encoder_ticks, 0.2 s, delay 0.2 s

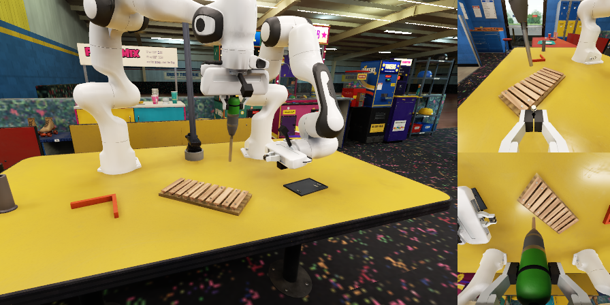R joints 27 13 15 101 4 74 41, 492 52 329, -18 0 -98, 0 -100 0, 36. L joints 7 24 -12 142 85 90 14, 454 198 134, -1 -99 -11, -100 1 0, 2. Camera 1155 -174 401, -91 29 -30, 30 95 1
2360,2201,2224,3193,2092,2889,2519,36,2129,2316,1908,3669,3018,3068,2212,2

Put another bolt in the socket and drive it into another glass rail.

2437,2224,2252,3092,2010,2889,2641,0,2130,2316,1908,3669,3018,3068,2212,0
